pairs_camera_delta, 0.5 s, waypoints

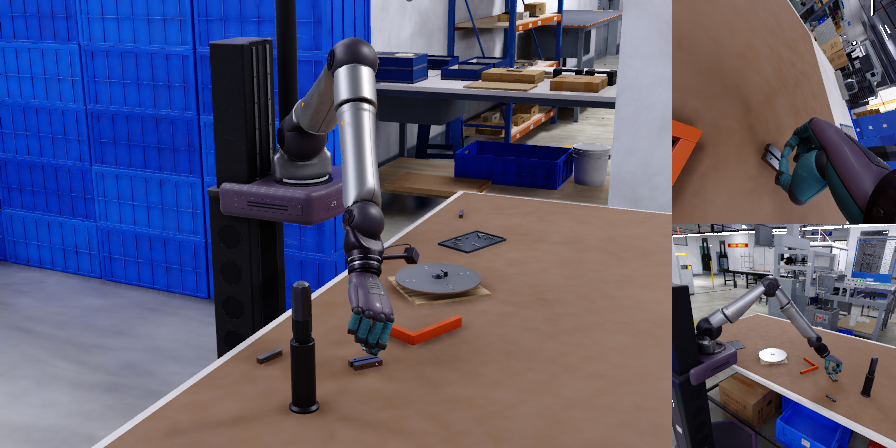R 50 225 1546, -27 95 16, 38 26 -88, 0, tips 18 39 106, 19 52 108, 6 43 70, -10 41 62, -21 40 56. Base. Camera 682, -1 -96 -29

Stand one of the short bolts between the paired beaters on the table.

position x=+4 y=+10 z=+2 rotation rx=-0.1 ry=-0.1 rz=+0.1 thumb thumb_x=+0 thumb_y=+2 thumb_z=-1 index index_x=+0 index_y=-2 index_z=-1 middle middle_x=+0 middle_y=+0 middle_z=+0 ring ring_x=+0 ring_y=+0 ring_z=+0 little little_x=+0 little_y=+0 little_z=+0 | base forward=+0 left=+0 turn_left=+0.0
